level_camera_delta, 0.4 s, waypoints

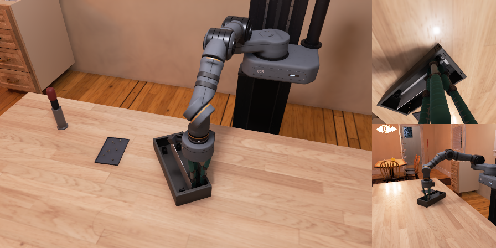R 33 834 696, 0 100 0, 33 0 -94, 21. Base. Camera 886, 0 64 77, 100 1 0

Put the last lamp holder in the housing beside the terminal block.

R499503500500500500495
